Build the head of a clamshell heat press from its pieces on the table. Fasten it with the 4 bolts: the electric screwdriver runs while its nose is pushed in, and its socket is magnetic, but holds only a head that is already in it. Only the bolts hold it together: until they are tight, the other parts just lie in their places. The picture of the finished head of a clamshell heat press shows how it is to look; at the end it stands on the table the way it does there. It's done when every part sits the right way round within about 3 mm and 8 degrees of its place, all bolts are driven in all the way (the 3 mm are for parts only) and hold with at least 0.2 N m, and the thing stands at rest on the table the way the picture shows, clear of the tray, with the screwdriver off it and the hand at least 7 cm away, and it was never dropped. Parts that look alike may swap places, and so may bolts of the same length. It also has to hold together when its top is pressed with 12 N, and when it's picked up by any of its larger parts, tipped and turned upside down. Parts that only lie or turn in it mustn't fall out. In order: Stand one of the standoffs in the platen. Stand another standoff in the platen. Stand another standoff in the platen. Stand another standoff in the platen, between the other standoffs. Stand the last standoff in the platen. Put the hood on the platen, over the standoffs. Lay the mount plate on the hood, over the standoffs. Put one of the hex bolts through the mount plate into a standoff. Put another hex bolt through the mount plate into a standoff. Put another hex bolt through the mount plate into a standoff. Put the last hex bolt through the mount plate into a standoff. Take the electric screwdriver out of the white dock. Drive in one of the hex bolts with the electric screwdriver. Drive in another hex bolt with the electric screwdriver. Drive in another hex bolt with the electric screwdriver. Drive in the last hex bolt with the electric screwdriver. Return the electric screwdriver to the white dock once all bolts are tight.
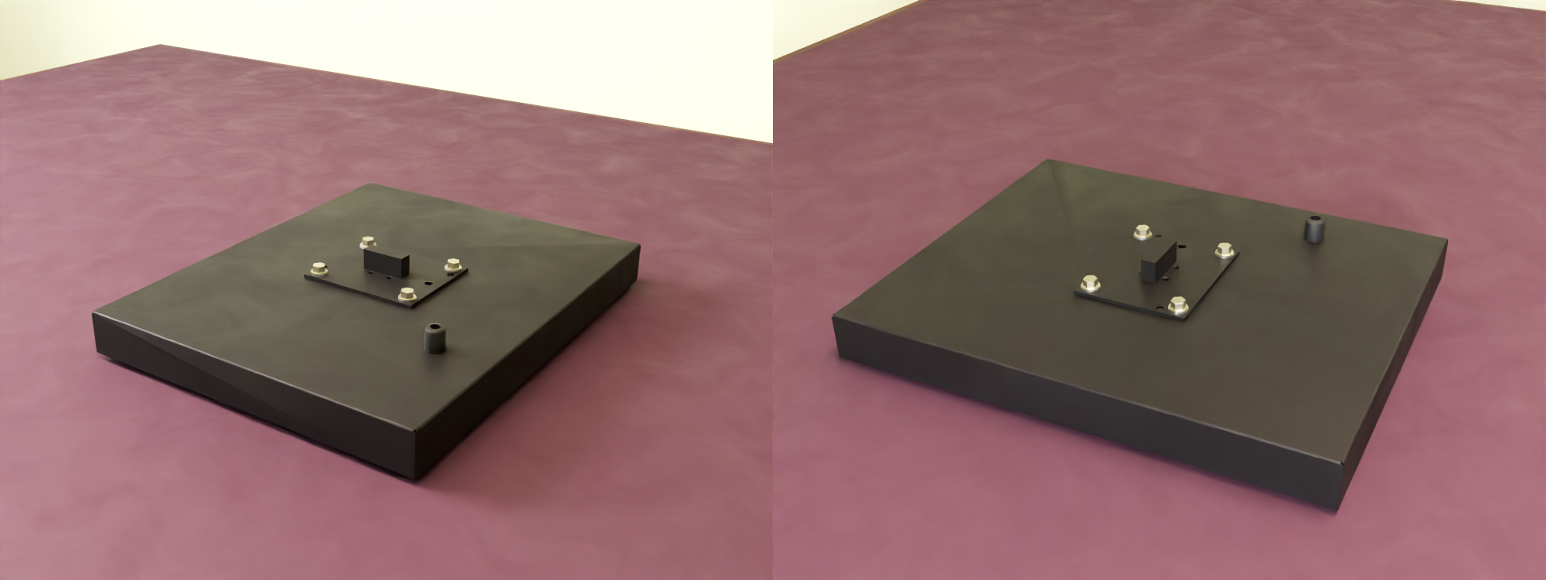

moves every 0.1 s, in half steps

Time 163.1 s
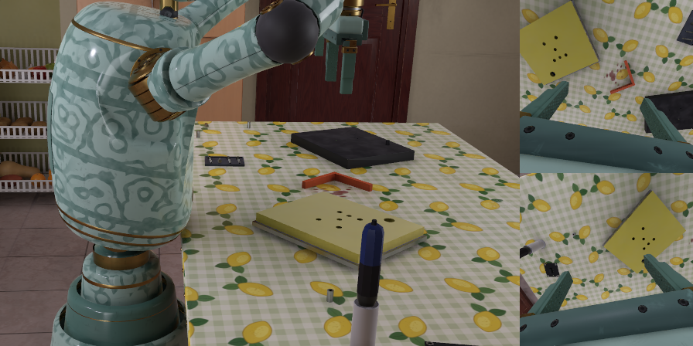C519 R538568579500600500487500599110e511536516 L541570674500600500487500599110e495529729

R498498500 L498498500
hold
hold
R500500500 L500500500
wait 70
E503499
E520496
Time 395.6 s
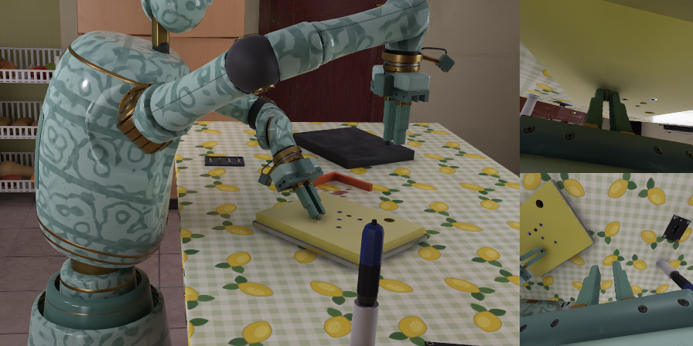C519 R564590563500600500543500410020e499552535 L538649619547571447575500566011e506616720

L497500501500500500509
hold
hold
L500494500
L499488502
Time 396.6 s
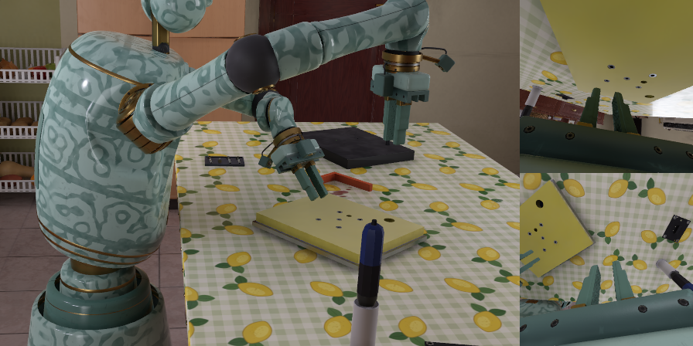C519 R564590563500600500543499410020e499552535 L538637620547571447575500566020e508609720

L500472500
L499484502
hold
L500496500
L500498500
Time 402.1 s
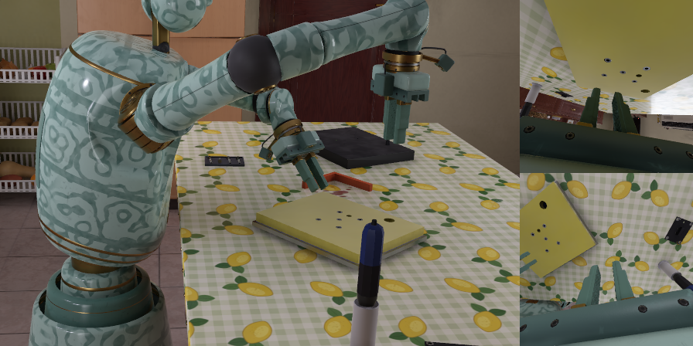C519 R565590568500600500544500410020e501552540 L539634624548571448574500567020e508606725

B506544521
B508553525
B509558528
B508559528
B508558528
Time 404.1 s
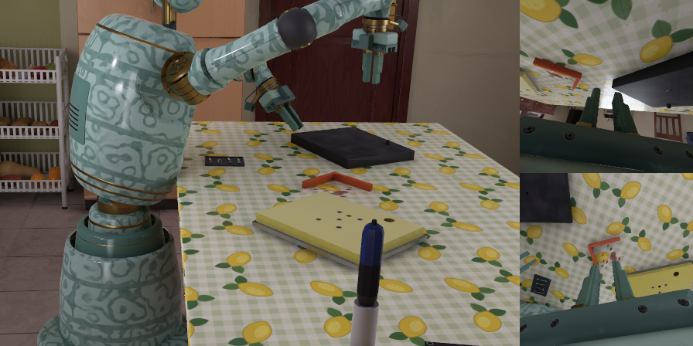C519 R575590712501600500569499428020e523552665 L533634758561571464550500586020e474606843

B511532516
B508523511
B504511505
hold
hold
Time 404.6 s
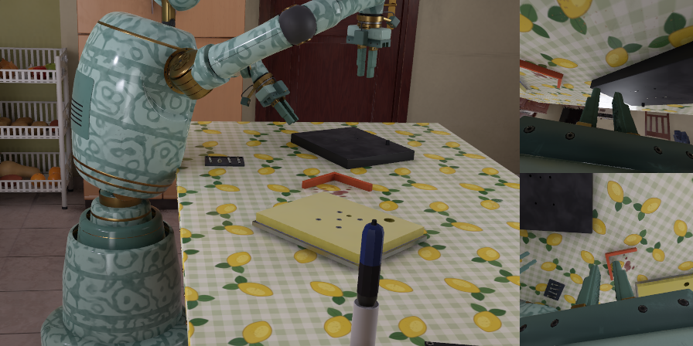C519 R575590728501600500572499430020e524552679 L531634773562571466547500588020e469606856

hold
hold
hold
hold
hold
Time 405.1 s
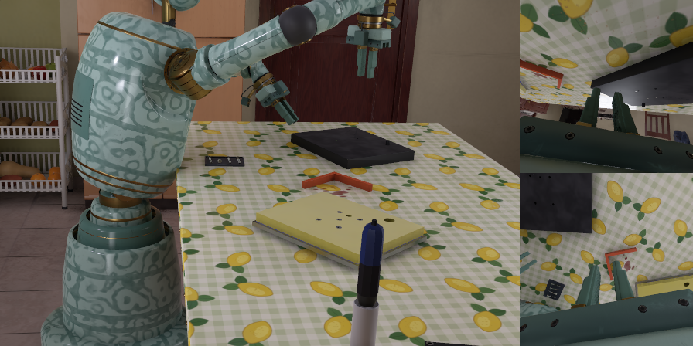C519 R575590728501600500572500430020e524552679 L531634772562571466547500588020e469606856

hold
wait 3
E498500
E486500
E462500
E431500
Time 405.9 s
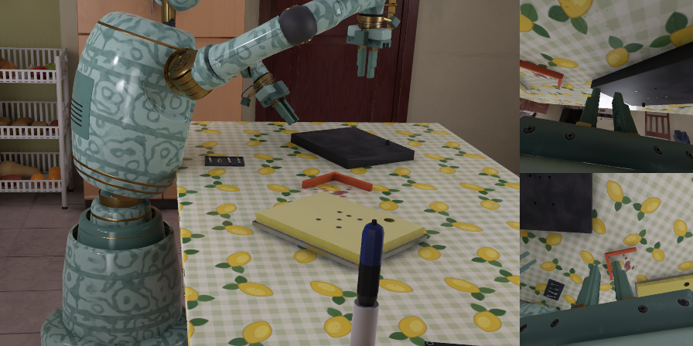C519 R575590728501600500572499430020e524552679 L531634772562571466547500588020e469606856

E400500
E374500
E355499
E343499
E341499
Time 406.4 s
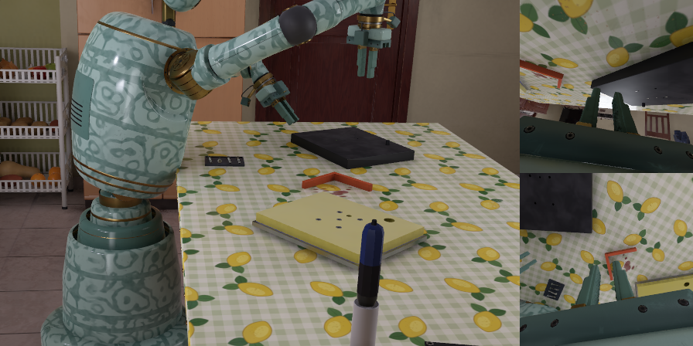C519 R575590728501600500572499430020e524552679 L531634772562571466547500588020e469606856

E350500
E367500
E391500
E422500
E455500
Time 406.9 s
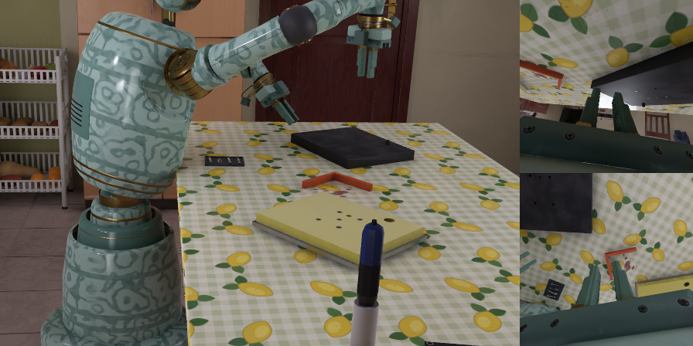C519 R575590728501600500572499430020e524552679 L531634772562571466547500588020e469606856

hold
hold
hold
hold
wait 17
E513500
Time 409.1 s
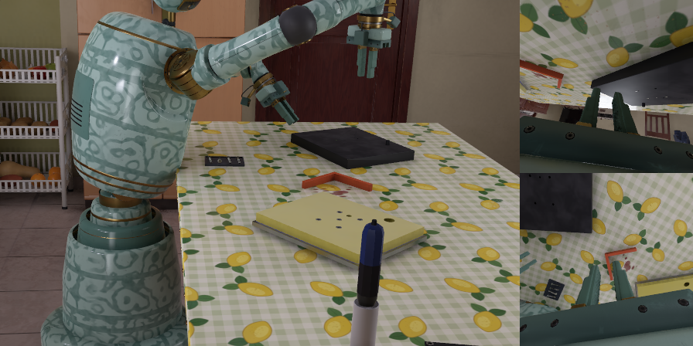C519 R575590728501600500572499430020e524552679 L531634772562571466547500588020e469606856

E541500
E575500
E604500
E619500
E618500
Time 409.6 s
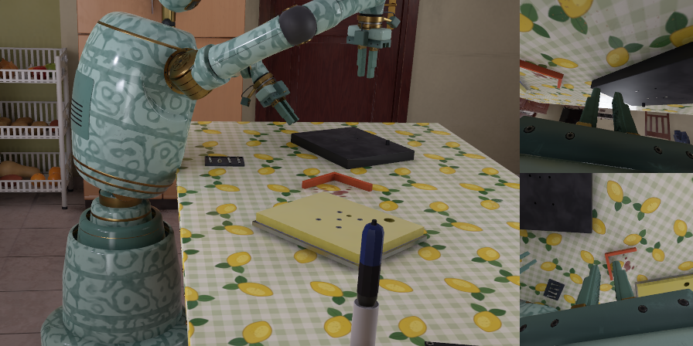C519 R575590728501600500572499430020e524552679 L531634772562571466547500588020e469606856

E598500
E564500
hold
hold
hold
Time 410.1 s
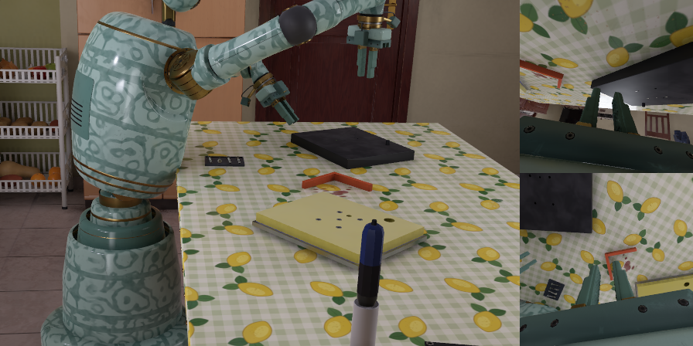C519 R575590728501600500572499430020e524552679 L531634772562571466547500588020e469606856

hold
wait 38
R498500500500500500505 L498496500
R500502502 L498486500
R501506506502502502500 L502474502500498502504
R504514511504504503500 L506460509501496504500
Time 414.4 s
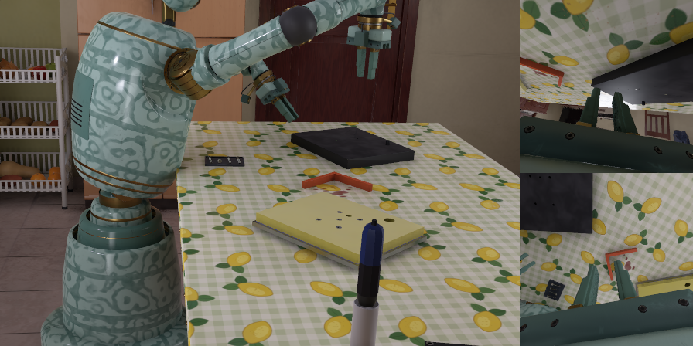C519 R575590729500600500571500430025e524552680 L531631773562571467547501588024e469604856

R507520516505504505508 L513458519500492510509
R508528520507504507500 L519472530499488516500
R511534527509506508511 L523490541498484522509
R514540531511508508500 L526500544497482524500
R516544536513508509511 L526504544495482524509
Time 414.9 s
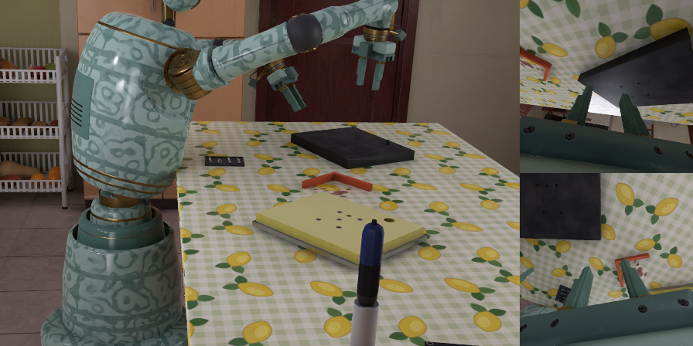C519 R578599735493600507567510427044e529558684 L537625781553580473535508593042e470595857

R515548538514510511500 L526508544494482523500
R517548540514510511512 L526510544492480523509
R519550540514510511500 L526512544492480521500
R517550540515510509511 L527512542492480521509
R517548540515508509500 L527510540490478520500
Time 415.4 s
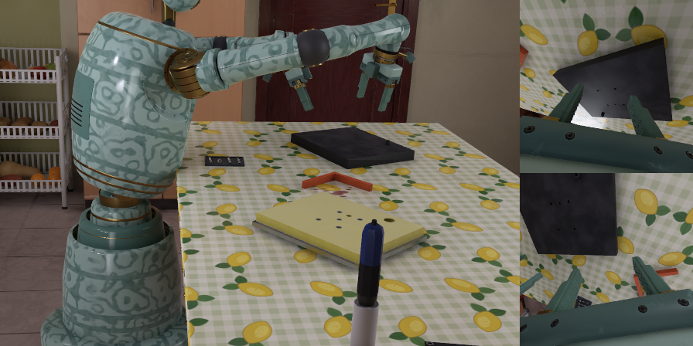C519 R583613746484597521558526423078e534567691 L544629793540588475514521597069e471594856

R519548538515508509511 L525508539488478520510
R519548540515510509500 L525508539486478520500
R517548538515510509508 L525508539484478519509
R514544535513508507500 L527508540482478517500
R512540531511508504507 L527508540482476517509
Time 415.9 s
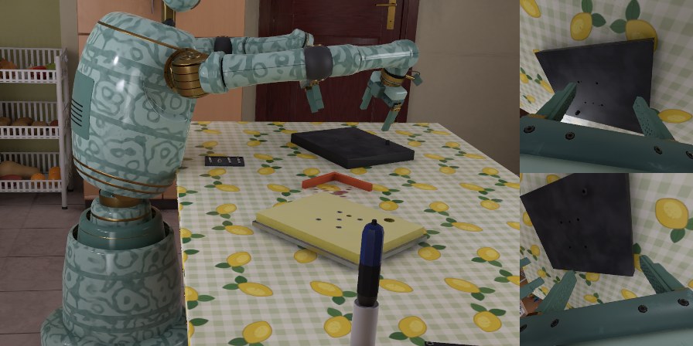C519 R588626756478591534549541423097e538578700 L552631804529591469489535593088e473594854

R511534527509506504500 L527508538483476515500
R510530520509506504504 L528508536481476513508
R509526518507504503500 L526508534481476513500
R507526516506504503500 L523510531484478511505
R504522511 L520512524486482508500
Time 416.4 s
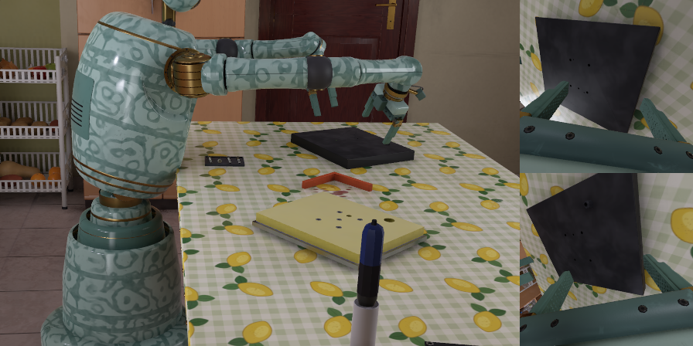C519 R591634762476588541544548424108e539585706 L558634813524588460466546582110e475595848

R501516504502502500500 L515514517491488504500
R500510500 L506514509496494501500
R500504500 L502512502
R500500500 L500506502500498500500
hold
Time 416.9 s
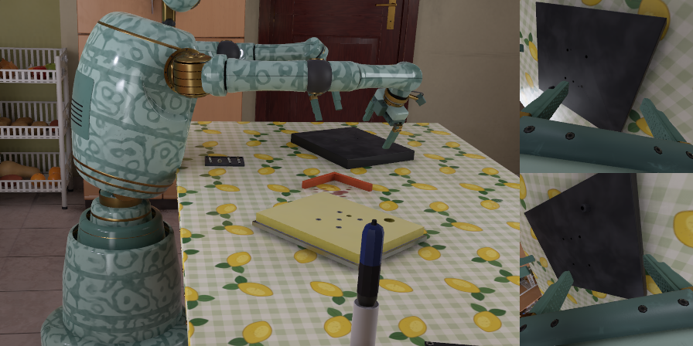C519 R591638763476587543543549424108e539587707 L561638817525587456458550575110e476596846

hold
hold
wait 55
R498500500 L498500498
R498508502 L500508498
R500518502 L503518496
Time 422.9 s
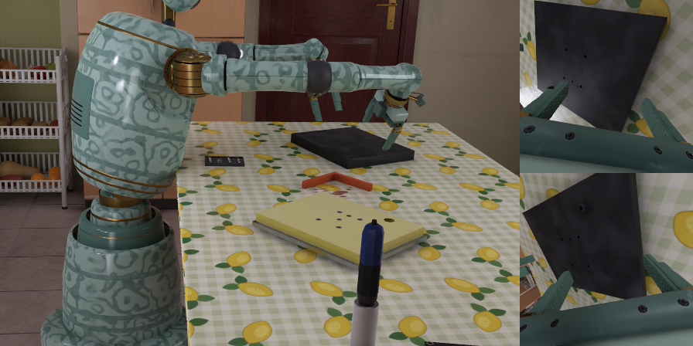C519 R591639763476587543543549424108e539587707 L561639816525587457457550575110e476597846

R501532504 L505532495
R501542506 L505544495
R498538508 L505540493
R497526507 L505526493
R497512507 L506514491
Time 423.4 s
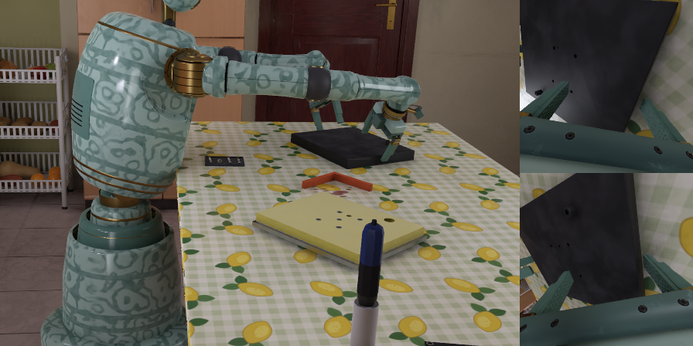C519 R591648765476587543543549424108e539592710 L563648815525587456458550575110e477601842

R494506509 L506506491
R494502511 L506500489
R492498509 L504498489
R492498511 L505498487
R491498513 L507496485
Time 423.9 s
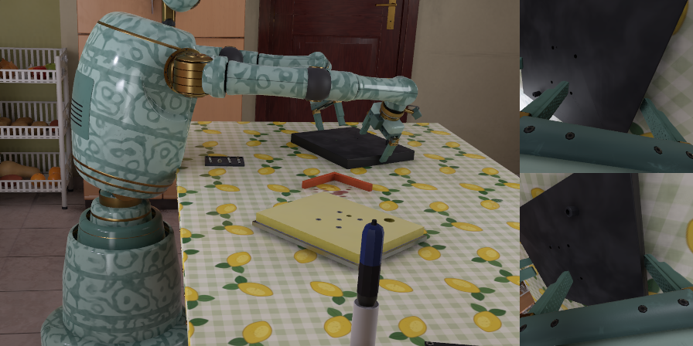C519 R591649767477588542543548423110e539592710 L564649814524588458457548576110e479600837

R491496513504498503500 L507496483
R491496513
hold
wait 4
R489496516 L506494481
R488496518 L506494479
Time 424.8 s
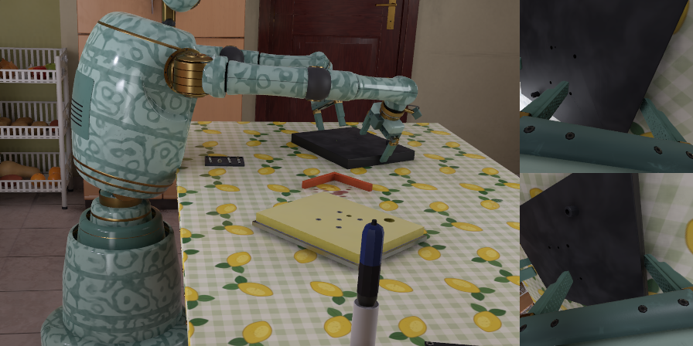C519 R591649767477588541543547423110e539592711 L564650814523588459456547577110e480599835

hold
L506494479493502495500
hold
hold
hold
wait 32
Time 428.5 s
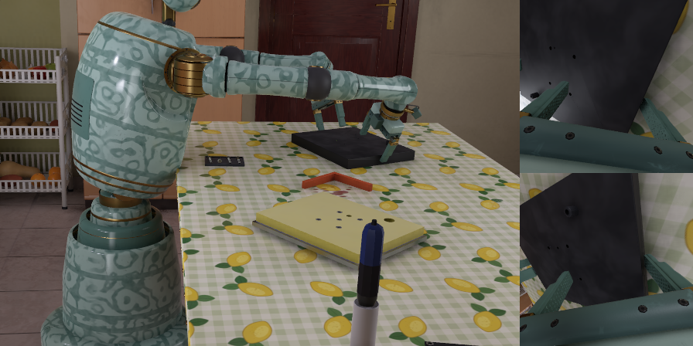C519 R591650767477589540543546423110e539592711 L564650813523589460457546577110e480599835

R486490518 L506488479
R486482518 L506480479
R486468518 L506466479
R486454518 L504452478
R485442513 L503440474
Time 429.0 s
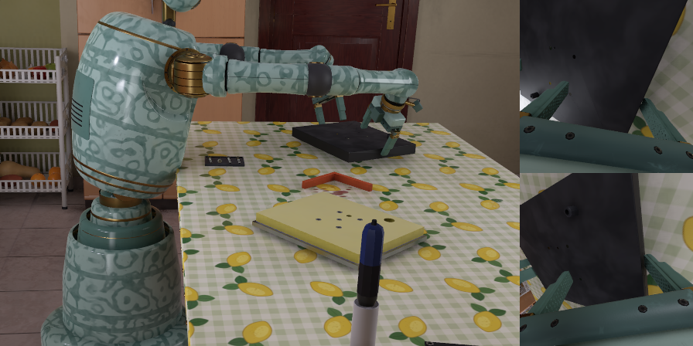C519 R591643767478589540543546423110e539589710 L565643813523589460457546577110e480597836

R484434507 L502432470
R482432497 L498430455491498494500
R479440484509496504500 L495438442
R474452465509494504500 L490452423491498496500e496486511
R473466450507492505500 L485466406491496496500
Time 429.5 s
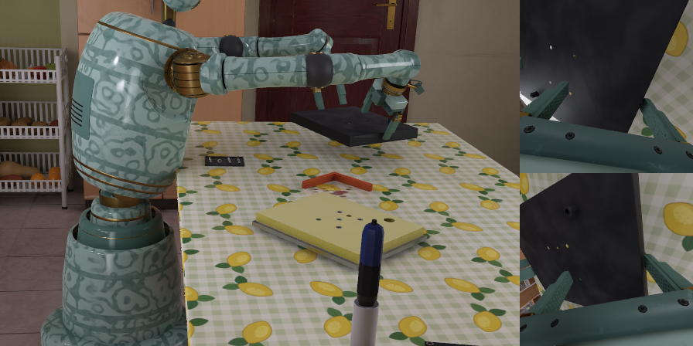C519 R589630757478589540545546423110e539581700 L562630803524589461455546577110e479591839

R472480446509492506500 L483478399491496494500
R472488446509492506500 L482486401491496494500
R473492450 L483492405491496496500
R475492459509494506500 L486492416491496496500
R477494471509494506500 L490492427
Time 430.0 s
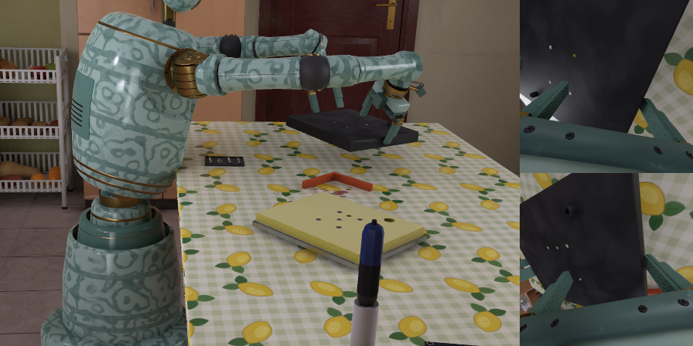C519 R586629739476589539548546425110e535580684 L557628784526589462452546575110e480590838

R477494481 L492492437489498494500
R479492494509496508500 L495492452
R481492503 L499492463
L501492472
hold
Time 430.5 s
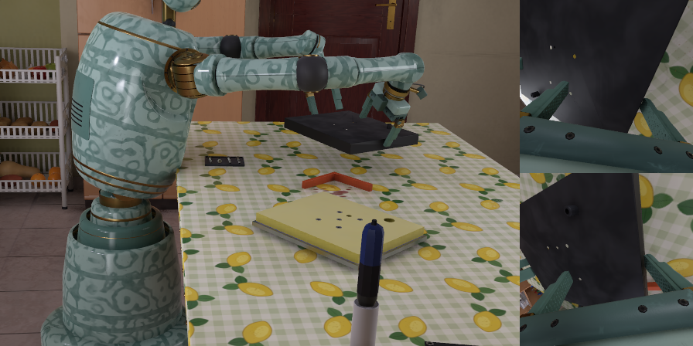C519 R585629734475589538549546426110e534580680 L556628779526589462452546574110e480590836

hold
hold
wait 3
B499497501
B496493502
B494489503
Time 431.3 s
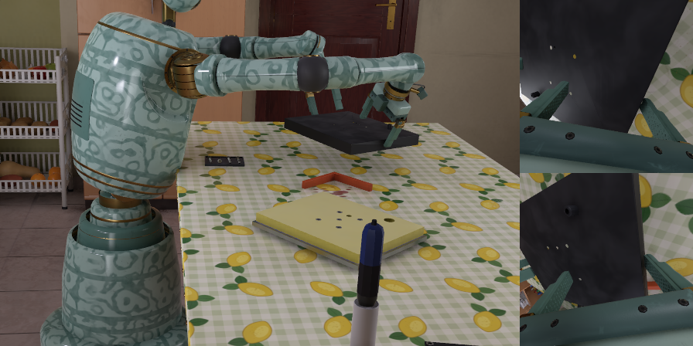C519 R585629733475589538549546426110e534580679 L556628777526589462451546574110e480590835

L503492476 B492484503
B490480504
B488476506
B487471507
B485468507
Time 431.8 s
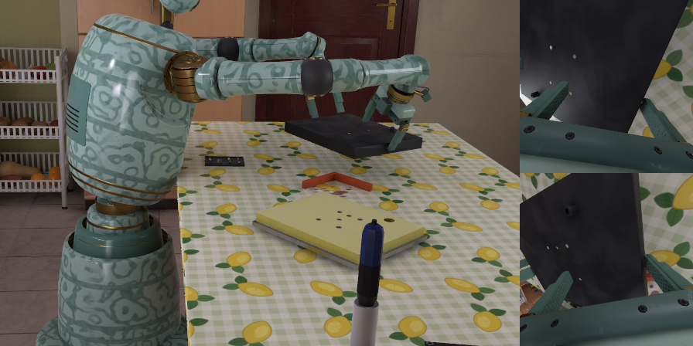C519 R586628722474589538551545427110e536580668 L556628766527589463450546573110e479590823

R484494517509496506500 B483465508
B481462509
B480459509
B480457510
B479455511
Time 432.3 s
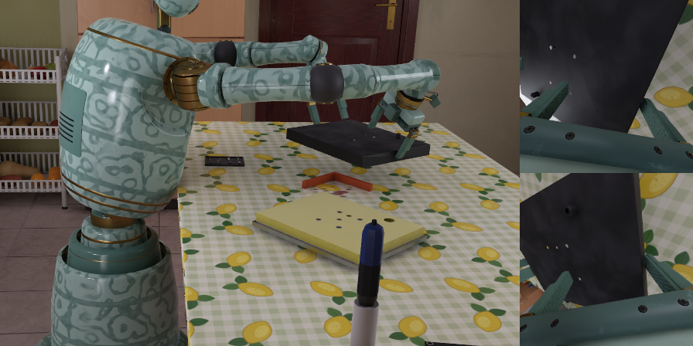C519 R588629704473589536554545429110e539580649 L556628747528589464447546571110e477590801

B477454510
B476452511
B477451511
R484494519 B477451511
B477452511
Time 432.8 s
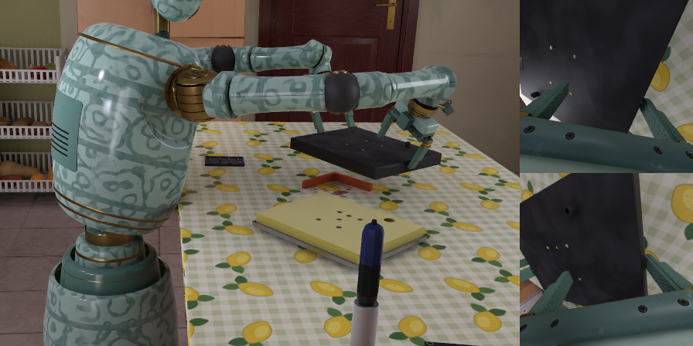C519 R591629682472589535556545431110e545580625 L558628724530589465444546569110e476590775

B477452511
B477453511
B478455510
B479457510
B480459510
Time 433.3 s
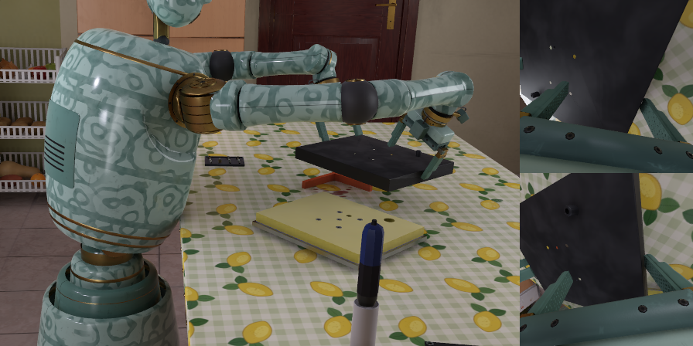C519 R595629662470589534559545433110e551580603 L559628702531589466442546567110e476590750

B481461509
B483464508
B484467507
B486471507
B488475506
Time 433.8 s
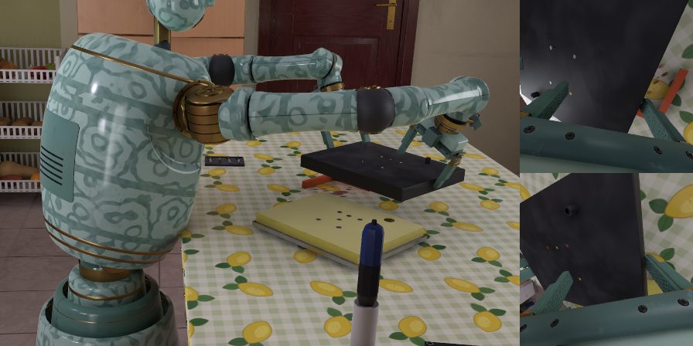C519 R598629647469589533561545435110e556580587 L562628686532589467440546565110e477590731

B490479505
B492483504
B493487502
B495492502
hold
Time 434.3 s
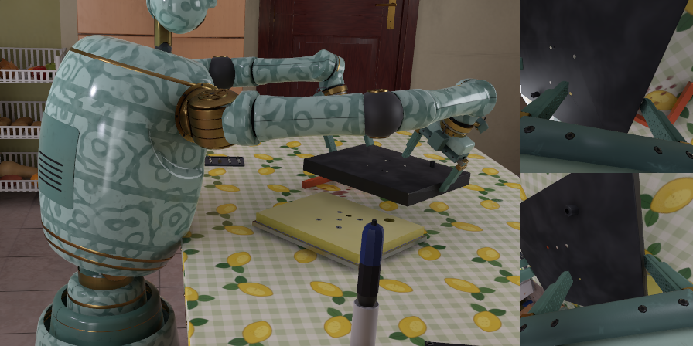C519 R599629641469589533562545436110e558580579 L562628680533589468439546564110e477590723

hold
hold
hold
hold
hold
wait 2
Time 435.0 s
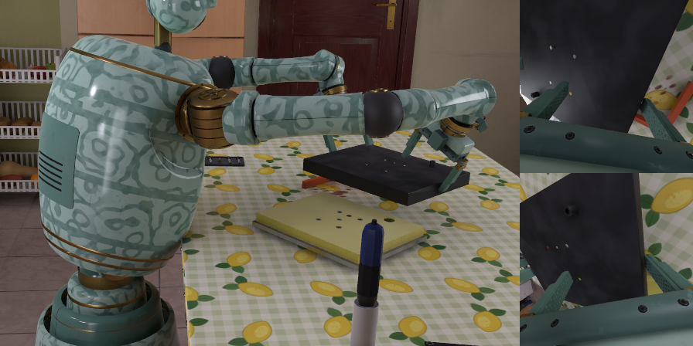C519 R599629642469589533562545436110e558580579 L562628680533589467439546564110e477590723

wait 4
E493500
E471500
E439500
E410500
L506492479491498493500 E394500
